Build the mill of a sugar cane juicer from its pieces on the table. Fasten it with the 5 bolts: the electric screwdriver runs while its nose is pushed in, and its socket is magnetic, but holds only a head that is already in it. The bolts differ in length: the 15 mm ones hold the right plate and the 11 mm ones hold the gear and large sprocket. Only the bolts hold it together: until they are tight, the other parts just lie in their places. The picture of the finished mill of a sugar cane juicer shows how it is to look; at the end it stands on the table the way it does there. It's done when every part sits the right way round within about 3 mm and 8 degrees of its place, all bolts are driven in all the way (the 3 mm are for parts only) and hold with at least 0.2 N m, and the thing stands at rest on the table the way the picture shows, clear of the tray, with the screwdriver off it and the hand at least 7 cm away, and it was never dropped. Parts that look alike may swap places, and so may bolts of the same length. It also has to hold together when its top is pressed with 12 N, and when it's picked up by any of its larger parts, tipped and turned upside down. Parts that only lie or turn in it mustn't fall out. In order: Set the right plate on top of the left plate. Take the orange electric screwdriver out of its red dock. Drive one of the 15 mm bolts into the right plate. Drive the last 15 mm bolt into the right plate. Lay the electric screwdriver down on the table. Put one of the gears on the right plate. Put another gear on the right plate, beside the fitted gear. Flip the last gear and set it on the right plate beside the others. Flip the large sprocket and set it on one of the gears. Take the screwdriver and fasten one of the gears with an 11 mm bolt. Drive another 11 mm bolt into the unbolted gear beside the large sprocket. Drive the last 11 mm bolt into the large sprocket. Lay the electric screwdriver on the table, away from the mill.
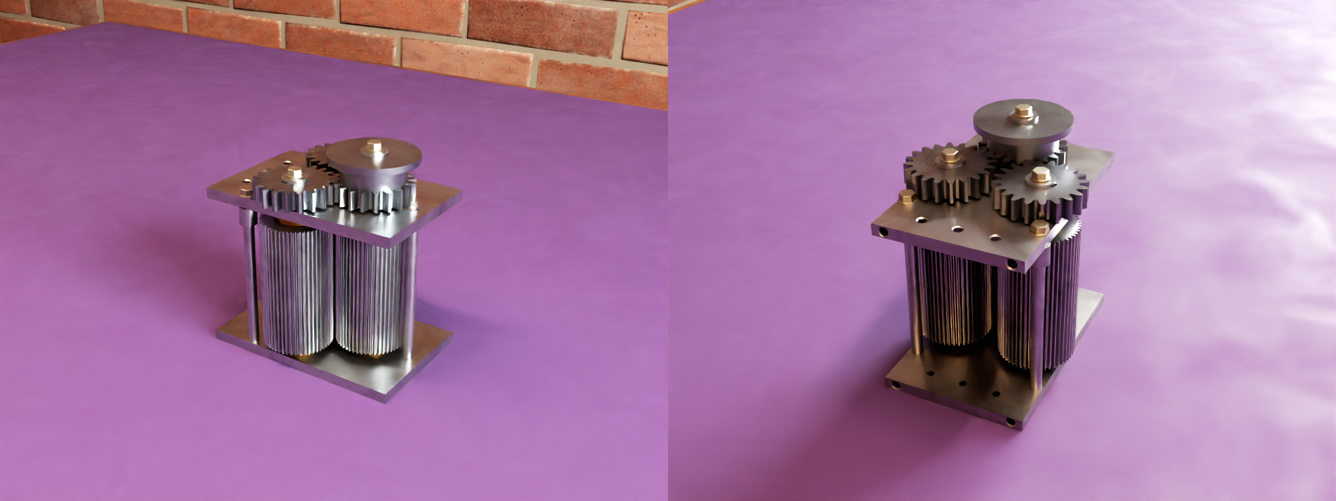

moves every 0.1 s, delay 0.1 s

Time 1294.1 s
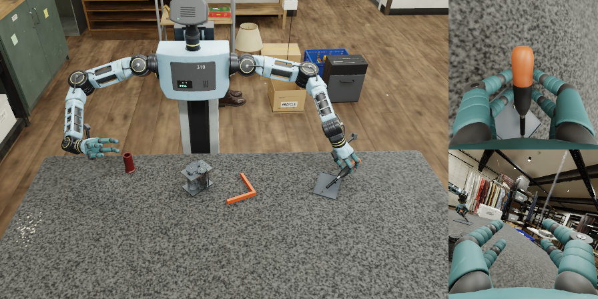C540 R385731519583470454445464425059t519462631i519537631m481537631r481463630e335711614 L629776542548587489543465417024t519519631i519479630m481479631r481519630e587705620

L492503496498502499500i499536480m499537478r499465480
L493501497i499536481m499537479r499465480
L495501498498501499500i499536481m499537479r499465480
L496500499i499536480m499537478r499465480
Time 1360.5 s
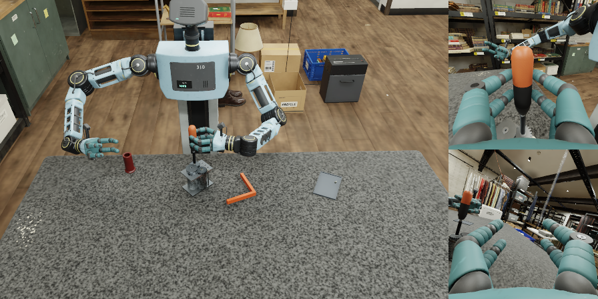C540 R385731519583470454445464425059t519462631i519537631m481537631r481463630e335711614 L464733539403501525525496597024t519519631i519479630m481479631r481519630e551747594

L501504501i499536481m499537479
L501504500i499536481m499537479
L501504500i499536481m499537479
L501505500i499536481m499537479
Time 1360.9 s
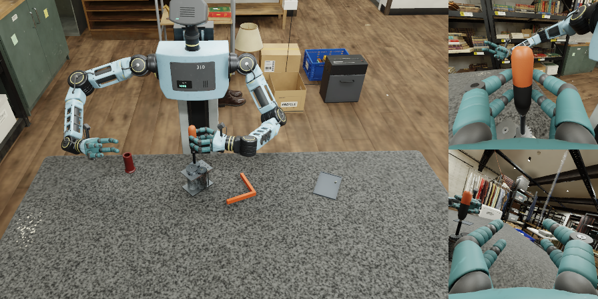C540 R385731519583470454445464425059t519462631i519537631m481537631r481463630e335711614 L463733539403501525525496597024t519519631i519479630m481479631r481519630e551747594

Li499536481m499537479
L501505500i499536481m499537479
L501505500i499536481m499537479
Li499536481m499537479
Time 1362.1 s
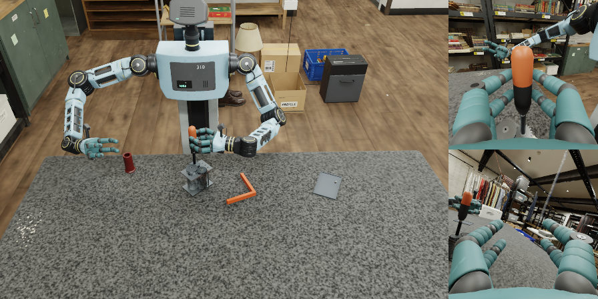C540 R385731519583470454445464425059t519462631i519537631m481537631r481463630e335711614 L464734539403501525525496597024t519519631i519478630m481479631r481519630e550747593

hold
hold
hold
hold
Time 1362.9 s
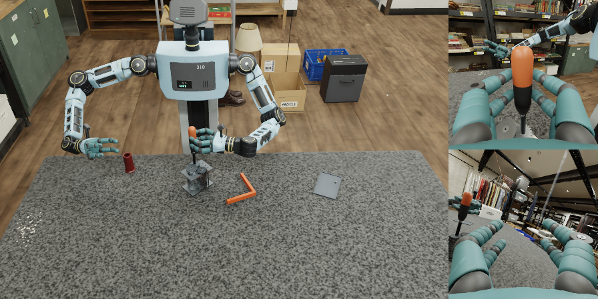C540 R385731519583470454445464425059t519462631i519537631m481537631r481463630e335711614 L464734539403501525525495597024t519519631i519479630m481479631r481519630e550747594

hold
hold
Li500534482m500535481r500463477
Li500534483
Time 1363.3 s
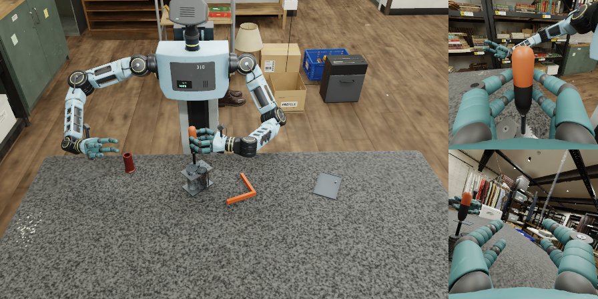C540 R385731519583470454445464425059t519462631i519537631m481537631r481463630e335711614 L463734539403501525525496597024t519520631i519479630m481480630r481520631e551747594

hold
hold
Li500535482r500463478
hold
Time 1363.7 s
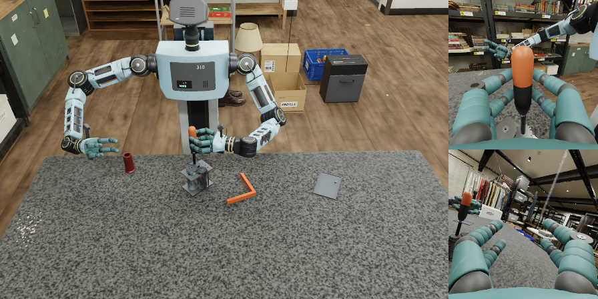C540 R385731519583470454445464425059t519462631i519537631m481537631r481463630e335711614 L463734539403501525525495597024t519519631i519479630m481479630r481520631e550747594

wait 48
L501501500
L501499500
L501496500
L501494500
L502491501
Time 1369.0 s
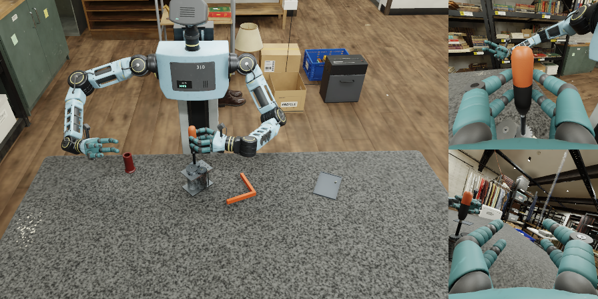C540 R385731519583470454445464425059t519462631i519537631m481537631r481463630e335711614 L463733539403501525525495597024t519519631i519479630m481479630r481520631e550747593

L502488502t500476490
L502484505
L502484508
L503487510
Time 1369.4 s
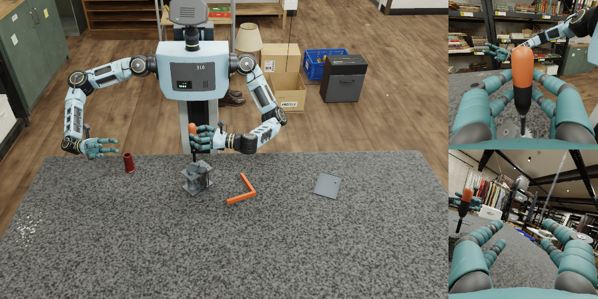C540 R385731519583470454445464425059t519462631i519537631m481537631r481463630e335711614 L464729539403501525525495597024t519519631i519479630m481479630r481520631e551746593

L504492510
L504496508
L502498506
hold
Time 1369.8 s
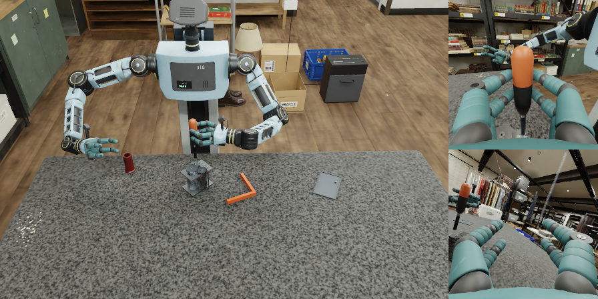C540 R385731519583470454445464425059t519462631i519537631m481537631r481463630e335711614 L465727542403501525525495597024t519519631i519479630m481479630r481520631e553746595

hold
L501499502
hold
hold
hold
hold
hold
hold
hold
hold
hold
hold
hold
hold
hold
hold
hold
hold
hold
hold
hold
hold
hold
hold
hold
hold
hold
hold
hold
hold
hold
hold
hold
hold
hold
hold
hold
hold
hold
hold
Lr500463477
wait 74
Lm501535481
hold
hold
hold
Lr501463477
Lr501463477
Lr501463477
Lm501536481r501463477
Lm501536481r501463477
Lm501536481r501463477
Lm501536481r501463477
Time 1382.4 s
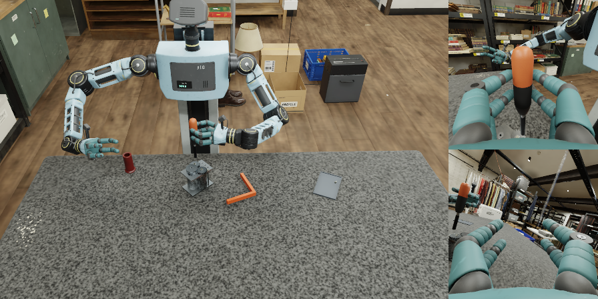C540 R385731519583470454445464425059t519462631i519537631m481537631r481463630e335711614 L465727543403501525525495597024t519519631i519479630m481479631r481519630e553746595

Lm501536481r501463477
Lm501536481r501463477
Lm501536481r501463477
Lm501536481r501463477
Lm501536481r501463477
Lm501536481r501463477
Lm501536481r501463477
Lm501536481r501463477
Li501536481m501536481r501463477
Li501536481m501536481r501463477
Lm501536481r501463477
Lm501536481r501463477
Lm501536481r501463477
Lm501536481r501463477
Lm501536481r501463477
Lm501536481r501463477
Lm501536481r501463477
Lm501536481r501463477
Lm501536481r501463477
Lm501536481r501463477
Lm501536481r501463477
Lm501536481r501463477
Lm501536481r501463477
Lm501536481r501463477
Lm501536481r501463477
Lm501536481r501463477
Lm501536481r501463477
Lm501536481r501463477
Lm501536481r501463477
Lm501536481r501463477
Li501535482m501536481r501463477
Li501536482m501536481r501463477
Li501536481m501536481r501463477
L501496501i501536481m501536481r501463477
L501492501i501536481m501536481r501463477
L504487501499498500500i501536481m501536481r501463477
L507484500497496500500i501536481m501536481r501463477
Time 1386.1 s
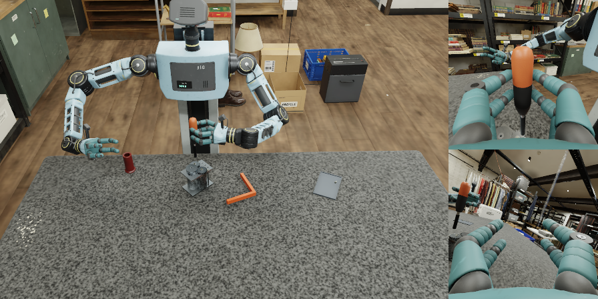C540 R385731519583470454445464425059t519462631i519537631m481537631r481463630e335711614 L465725543403501525525495597024t519519631i519478630m481479631r481519630e554746595

L514487496495493500500i501536481m501536481r501463477
L520494491492490499500i501536481m501536481r501463477
L525503486491486497500i501536481m501536481r501463477
L529509481489483495500i501536481m501536481r501463477
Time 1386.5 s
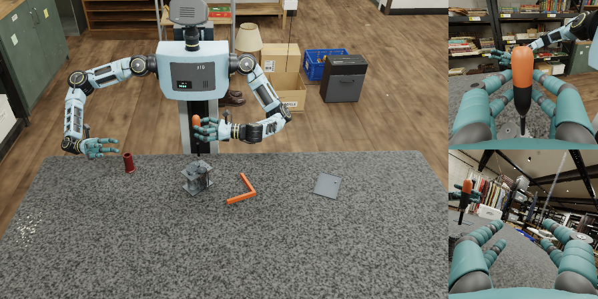C540 R385731519583470454445464425059t519462631i519537631m481537631r481463630e335711614 L469722540401504516516501599024t519519631i519478630m481479631r481519630e557744596

L532512478490481493500i501536481m501536481r501463477
L534512476490481493500i501536481m501536481r501463477
L534512475491480492500i501536481m501536481r501463477
L535513475492480491500i501536481m501536481r501463477
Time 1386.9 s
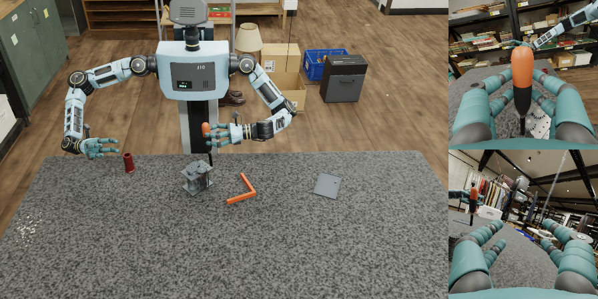C540 R385731519583470454445464425059t519462631i519537631m481537631r481463630e335711614 L480727532401512494495513599024t519519631i519479630m481479631r481519630e563743602

L536514475493480491500i501536481m501536481r501463477
L539515474494480490500i501536481m501536481r501463477e517487517
L541515473495479490500i501536481m501536481r501463477
L543515474496479490500i501536481m501536481r501463477
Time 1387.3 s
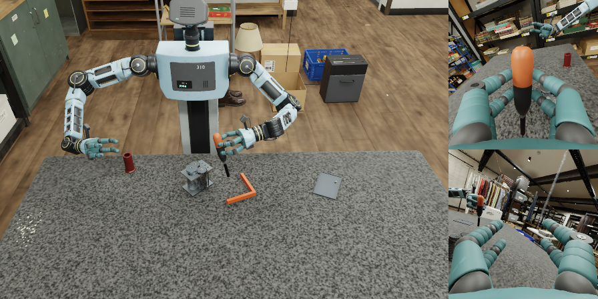C540 R385731519583470454445464425059t519462631i519537631m481537631r481463630e335711614 L493732522407521470474522594024t519519631i519479630m481479631r481519630e569740609

L544515475497479490500i501536481m501536481r501463477
L543514477498479490500i501536481m501536481r501463477
L544513478499479489500i501536481m501536481r501463477
L545513480499479489500i501536481m501536481r501463477
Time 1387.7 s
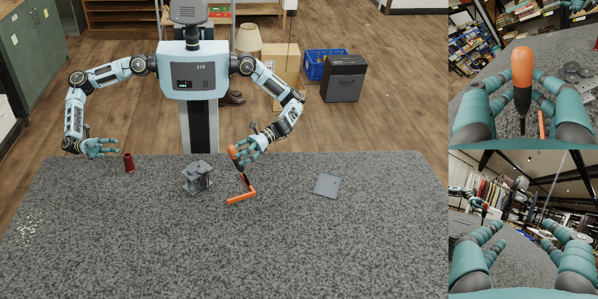C540 R385731519583470454445464425059t519462631i519537631m481537631r481463630e335711614 L508737512420530448456529585024t519519631i519479630m481479631r481519630e574735614

L547513482500479489500i501536481m501536481r501463477
L547513483501479489500i501536481m501536481r501463477
L548514484502479489500i501536481m501536481r501463477
L549516485503479489500i501536481m501536481r501463477
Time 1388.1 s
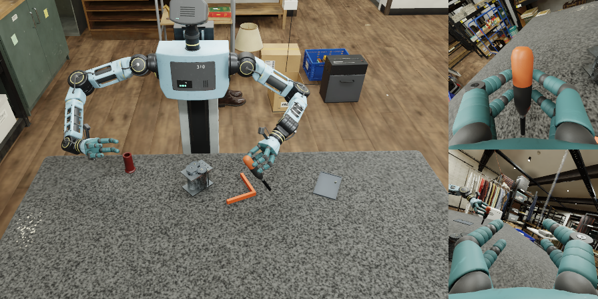C540 R385731519583470454445464425059t519462631i519537631m481537631r481463630e335711614 L524742506439539431441536572024t519519631i519479630m481479631r481519630e579729618

L550517487503479489500i501536481m501536481r501463477
L550518489504479489500i501536481m501536481r501463477
L550518492505480489500i501536481m501536481r501463477
L550518494506480489500i501536481m501536481r501463477
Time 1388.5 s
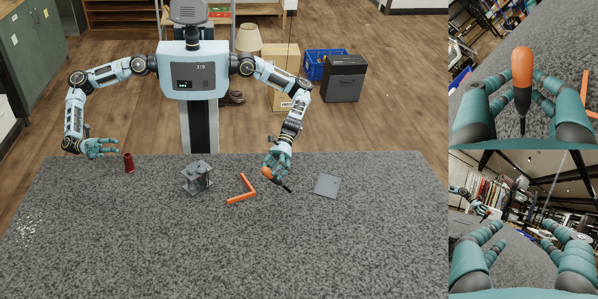C540 R385731519583470454445464425059t519462631i519537631m481537631r481463630e335711614 L542749501462549421430541559024t519519631i519479630m481479631r481519630e582723619

L551517497507480488500i501536481m501536481r501463477
L551516499507480488500i501536481m501536481r501463477
L551515502508480488500i501536481m501536481r501463477
L551515503508480489500i501536481m501536481r501463477
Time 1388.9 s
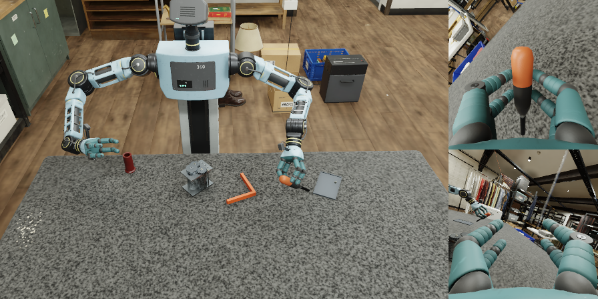C540 R385731519583470454445464425059t519462631i519537631m481537631r481463630e335711614 L559755500487558420424547546024t519519631i519479630m481479631r481519630e582722619

L549516505509480489500i501536481m501536481r501463477
L547518506510481489500i501536481m501536481r501463477
L544519507511482489500i501536481m501536481r501463477
L541519508510483489500i501536481m501536481r501463477
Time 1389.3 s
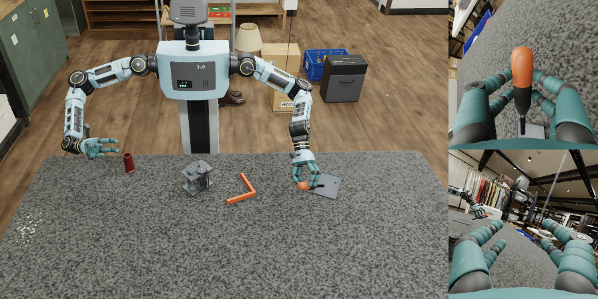C540 R385731519583470454445464425059t519462631i519537631m481537631r481463630e335711614 L577761501512567426422552534024t519519631i519479630m481479631r481519630e581724618

L535521509509485491500i501536481m501536481r501463477
L528523510507489493500i501536481m501536481r501463477e496505494
L520522509505493495500i501536481m501536481r501463477
L512520508i501536481m501536481r501463477
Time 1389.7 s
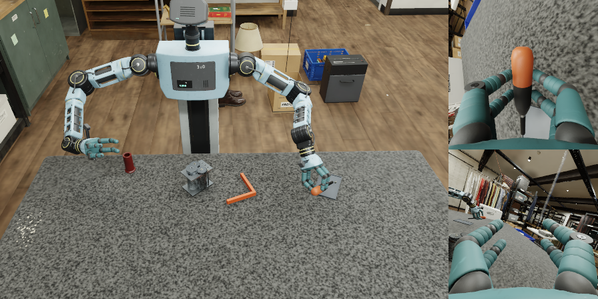C540 R385731519583470454445464425059t519462631i519537631m481537631r481463630e335711614 L589769504529571436422557528024t519519631i519479630m481479631r481519630e580726616

L506516506i501536481m501536481r501463477
L503512505i501536481m501536481r501463477
L502508504i501536481m501536481r501463477
Li501536481m501536481r501463477
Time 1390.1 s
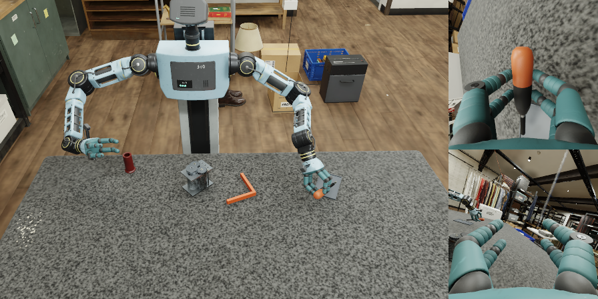C540 R385731519583470454445464425059t519462631i519537631m481537631r481463630e335711614 L591774506532572438423558527024t519519631i519479630m481479631r481519630e579727616

Lt499477490i501536481m501536481r501463477
Li501536481m501536481r501463478
Li501536481m501536481r501463478
L499498501i501536481m501536481r501464478
Li501536481m501536481r501464478
Li501536481m501536481r501464478
Li501536481m501536481r501463478
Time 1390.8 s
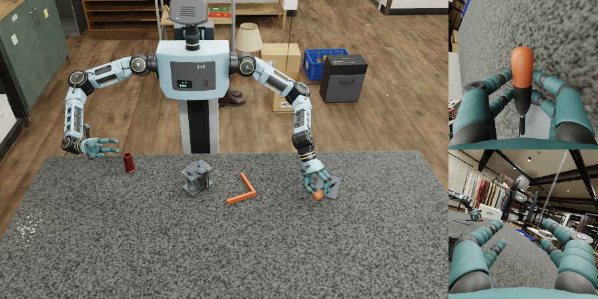C540 R385731519583470454445464425059t519462631i519537631m481537631r481463630e335711614 L591775506532572438423558527024t518519631i519479630m481479631r481519630e579728616

Li501536481m501536481r501463478
Li501536481m501536481r501464478
Li501536481m501536481r501464478
Li501536481m501536481r501464478
Li501536481m501536481r501464478
Li501536481m501536481
Li501536481m501536481
Li501536481m501536481
Li501536481m501536481
Li501536481m501536481
Li501536481m501536481
Li501536481m501536481
Lt500476490i501536481m501536481
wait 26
L500499502
L501500503
L503500505500499500500
L505501507
L506502508
L507503509500499499500
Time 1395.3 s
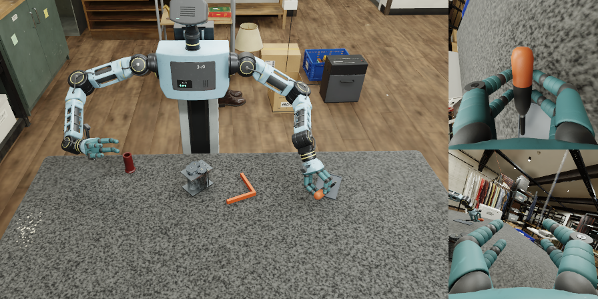C540 R385731519583470454445464425059t519462631i519537631m481537631r481463630e335711614 L592776507532572438423557526024t518519631i519479630m481479631r481519630e579727617

L506503509500498499500
L505502508
L504501507
L503500505
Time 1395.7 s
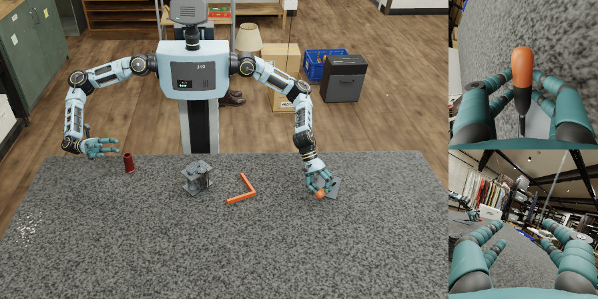C540 R385731519583470454445464425059t519462631i519537631m481537631r481463630e335711614 L594777510534572439422558525024t518519631i519479630m481479631r481519630e580726619

L502500505
L501500504
L501500503
L502500503t501477490
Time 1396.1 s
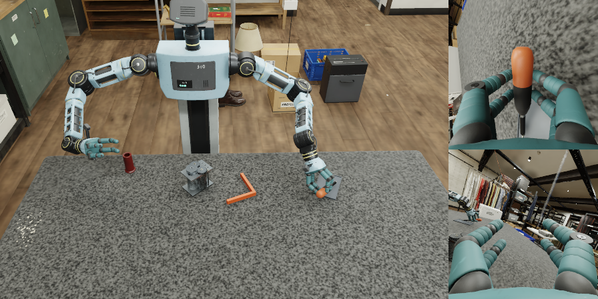C540 R385731519583470454445464425059t519462631i519537631m481537631r481463630e335711614 L595778511534572439422558525024t518519631i519479630m481479631r481519630e581725620

L502500503
L502500504
L501499504
L501499505
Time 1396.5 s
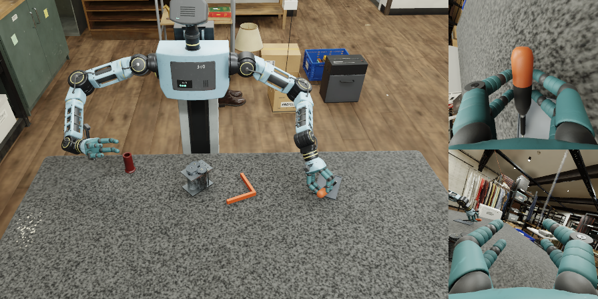C540 R385731519583470454445464425059t519462631i519537631m481537631r481463630e335711614 L596778512534572439422558525024t519519631i519479630m481479631r481519630e581725621

L501499505
hold
L501500504
L501500504
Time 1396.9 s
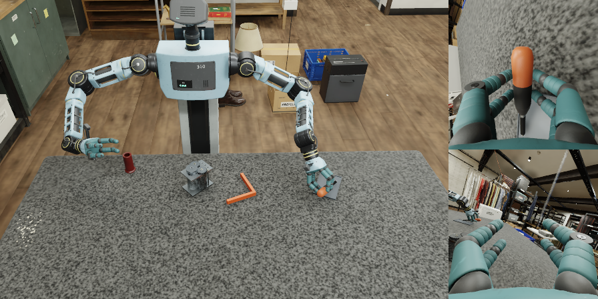C540 R385731519583470454445464425059t519462631i519537631m481537631r481463630e335711614 L597778513534572439422558525024t519519631i519479630m481479631r481519630e581724622

L501499503
L500496502
L500495500
L499495499499500500500
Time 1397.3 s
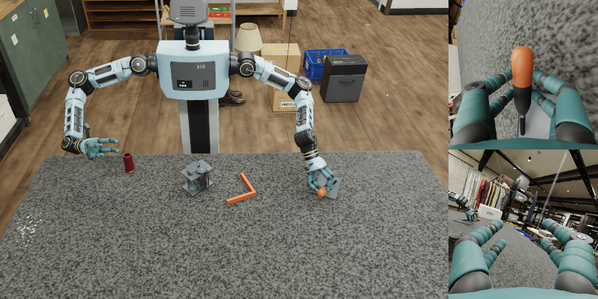C540 R385731519583470454445464425059t519462631i519537631m481537631r481463630e335711614 L597778513534572439423558525024t519519631i519479630m481479631r481519630e582724622

L497495497
L494495494
L491494492
L490493490
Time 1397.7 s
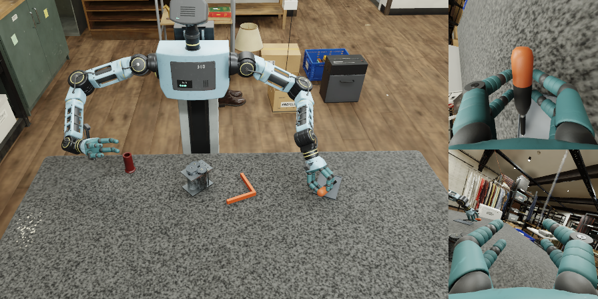C540 R385731519583470454445464425059t519462631i519537631m481537631r481463630e335711614 L596777512534571439422558525024t519519631i519479630m481479631r481519630e581724621

L491493491t499477490
L493494493
L495496496
L498497499m500536480
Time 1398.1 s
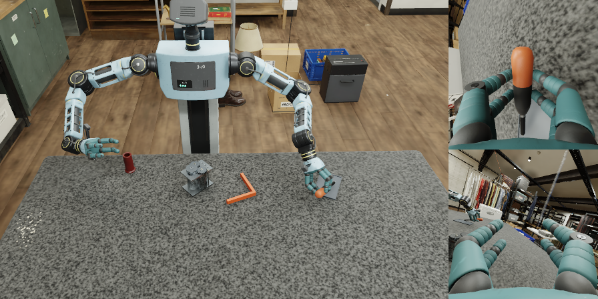C540 R385731519583470454445464425059t519462631i519537631m481537631r481463630e335711614 L593775508534571439422558525024t518519631i519479630m481479631r481519630e580727618

L499498500
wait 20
Lt501477490
hold
hold
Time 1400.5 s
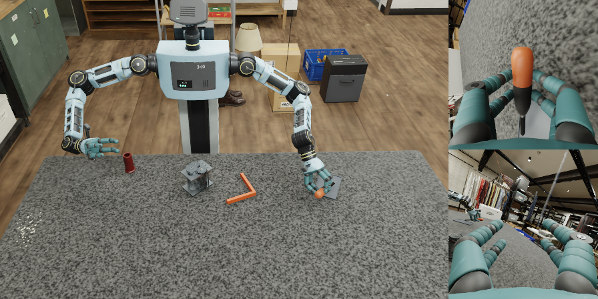C540 R385731519583470454445464425059t519462631i519537631m481537631r481463630e335711614 L593775508534571439422558525024t519519631i519479630m481479631r481519630e579727618

Lt500477490
hold
hold
hold
hold
Li500536480
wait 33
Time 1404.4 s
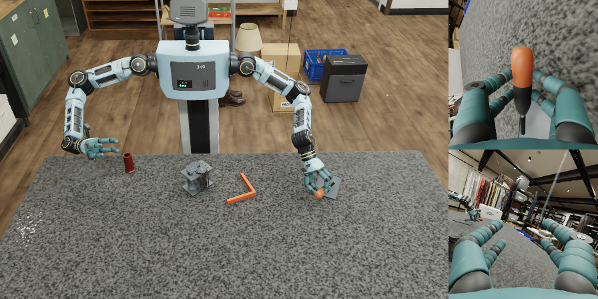C540 R385731519583470454445464425059t519462631i519537631m481537631r481463630e335711614 L593775508534571439422558525024t519519631i519479630m481479631r481519630e579727618

hold
hold
hold
hold
hold
hold
hold
hold
hold
hold
hold
hold
hold
hold
hold
hold
hold
hold
Lt499477490
hold
hold
hold
Lt500477490
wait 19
L500496501
L499493501
L497487501
L493480500500501501500
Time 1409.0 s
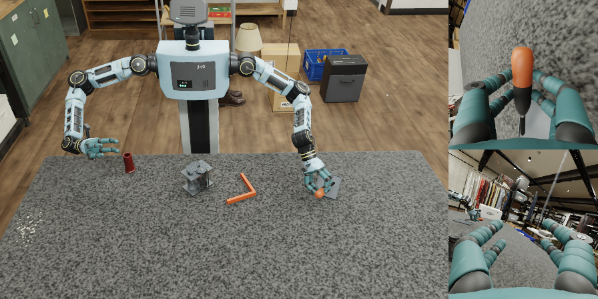C540 R385731519583470454445464425059t519462631i519537631m481537631r481463630e335711614 L593774508534571439422558525024t518519631i519479630m481479631r481519630e580727618

L484476500500504504500
L472476499500508509500
L458479500499512512500e506488503
L448482502499514515500
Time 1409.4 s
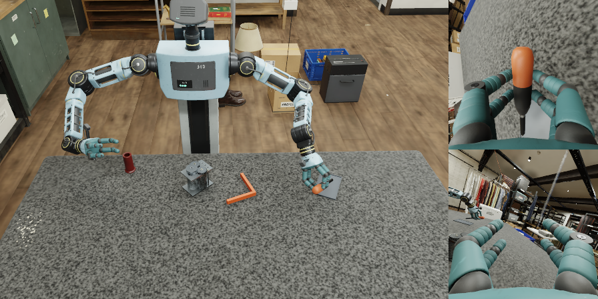C540 R385731519583470454445464425059t519462631i519537631m481537631r481463630e335711614 L588768507529573437421555527024t518519631i519479630m481479631r481519630e581724618

L442484503498516516500
L440484502498517517500
L439482502498517517500
L438480502498516517500
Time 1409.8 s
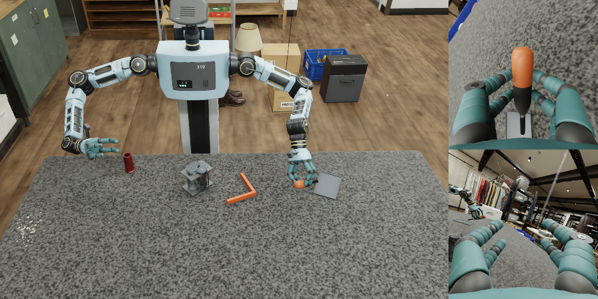C540 R385731519583470454445464425059t519462631i519537631m481537631r481463630e335711614 L569763507505574433418541540024t518519631i519479630m481479631r481519630e582722619

L437479504497516517500
L438478506497516517500
L438476507497516516500
L438473508496516516500
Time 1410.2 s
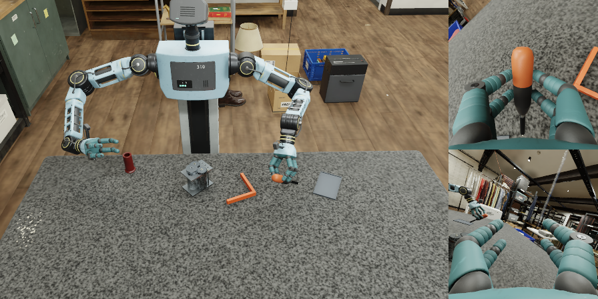C540 R385731519583470454445464425059t519462631i519537631m481537631r481463630e335711614 L547757508478571433420527554024t518519631i519479630m481479631r481519630e581724618

L439472509496516516500
L440472510496515516500
L442473512496515516500
L443473513496515516500
